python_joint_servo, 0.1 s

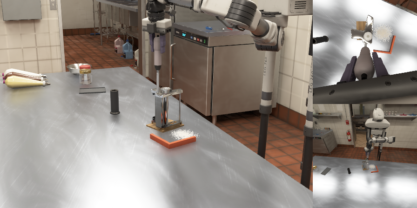R joints -43 110 78 103 61 94 -98, 679 -121 349, -8 -9 -99, -55 83 -3, 35. Torso joints 665. Base. Camera 1286 1445 648, -34 -89 -30, -93 36 -1
arm.servo_j([-0.749, 1.914, 1.354, 1.798, 1.069, 1.647, -1.709])
arm.gripper.move(0.035)
torso.move(0.665)
base.move(0.000, 0.000, 0.000)

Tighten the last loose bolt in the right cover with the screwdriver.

arm.servo_j([-0.720, 1.905, 1.355, 1.782, 1.084, 1.684, -1.585])
arm.gripper.move(0.025)
